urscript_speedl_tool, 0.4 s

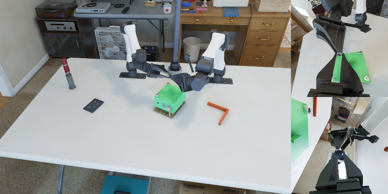R 94 758 1092, 75 0 -66, 33 -87 37, 17. L 110 757 1081, -83 43 36, 55 50 67, 17. Camera 979, -3 64 77, 100 5 0

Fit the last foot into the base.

speedl(in_tool([0.000, 0.001, 0.001, 0.00, 0.00, 0.00]), a=5) # right
rq_move(149) # right
speedl(in_tool([0.000, 0.001, -0.001, 0.00, 0.00, 0.00]), a=5) # left
rq_move(200) # left
